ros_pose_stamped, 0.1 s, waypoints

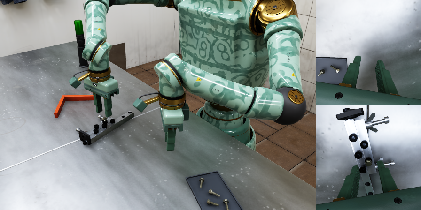R 564 -40 71, -1 0 -100, 24 -97 0, 34. L 514 241 90, 1 -1 -100, -53 -85 0, 29. Base. Camera 951 760 613, -52 -68 -51, -79 61 0
right_pose: {position: {x: 0.5636, y: -0.0398, z: 0.0709}, orientation: {x: -0.992, y: -0.123, z: 0.003, w: 0.001}}
right_gripper: {position: 0.0338}
left_pose: {position: {x: 0.5135, y: 0.2409, z: 0.0903}, orientation: {x: 0.961, y: -0.277, z: 0.008, w: 0.003}}
left_gripper: {position: 0.0295}
base: {forward: 0.0000, left: 0.0000, turn_left: 0.000}

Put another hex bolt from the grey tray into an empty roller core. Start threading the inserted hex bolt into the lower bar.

right_pose: {position: {x: 0.5636, y: -0.0401, z: 0.0710}, orientation: {x: -0.993, y: -0.116, z: 0.003, w: -0.001}}
left_pose: {position: {x: 0.5056, y: 0.3200, z: 0.0786}, orientation: {x: 0.906, y: -0.421, z: -0.042, w: -0.020}}
base: {forward: 0.0001, left: 0.0002, turn_left: 0.000}
